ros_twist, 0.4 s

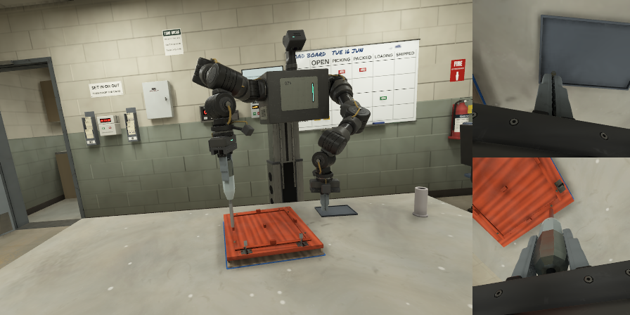R 598 -493 266, 1 1 -100, 89 -46 0, 34. L 457 -77 35, 1 -1 -100, 38 92 -1, 2. Base. Camera 1255 -586 428, -97 18 -16, 20 98 -9

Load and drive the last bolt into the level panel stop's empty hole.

right_twist: {linear: {x: 0.000, y: 0.000, z: 0.000}, angular: {x: 0.00, y: 0.00, z: 0.00}}
right_gripper: {position: 0.024}
left_twist: {linear: {x: 0.014, y: -0.019, z: 0.050}, angular: {x: -0.37, y: -0.18, z: -1.12}}
left_gripper: {position: 0.003}
cmd_vel: {linear: {x: 0.000, y: 0.000}, angular: {z: 0.000}}
